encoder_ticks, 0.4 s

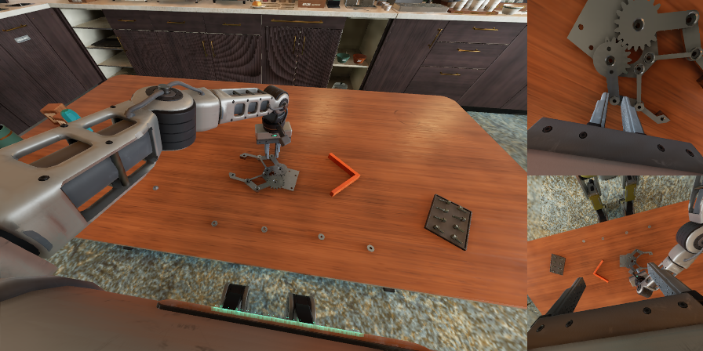R joints 127 19 -76 86 -53 115 -100, 337 -52 1238, -1 0 -100, 0 100 0, 110. L joints 80 0 -104 38 -86 74 -126, 570 43 792, 0 0 -100, -26 97 0, 23. Torso joints 385. Base. Head 8 52. Camera 114 10 1251, 61 8 -79, 14 -99 0
3491,2267,1180,3028,1445,3352,910,110,2954,2043,868,2476,1074,2885,611,23,385,0,0,2048,2138,2640

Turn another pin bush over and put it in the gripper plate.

3493,2268,1180,3032,1442,3351,911,110,3026,2142,869,2717,1068,2910,810,23,385,0,0,2048,2138,2639
